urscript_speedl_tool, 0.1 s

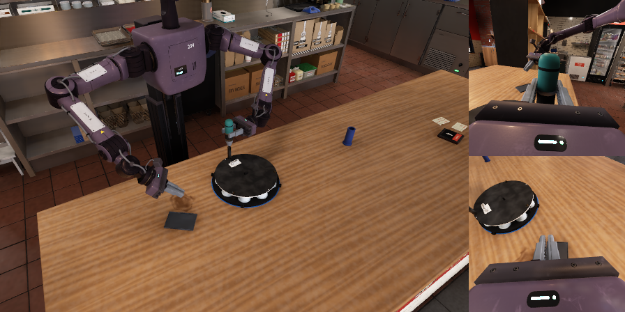R -197 787 737, 76 65 4, 3 2 -100, 5. L -28 730 1037, -76 -6 -65, -65 0 76, 36. Base. Camera 928, 0 64 77, 100 0 0

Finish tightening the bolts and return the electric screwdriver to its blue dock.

speedl(in_tool([-0.001, 0.004, 0.004, 0.00, 0.00, 0.00]), a=5) # right
rq_move(238) # right
speedl(in_tool([0.068, -0.007, 0.001, 0.00, 0.00, 0.00]), a=5) # left
rq_move(253) # left
set_base([0.000, 0.000, 0.00])
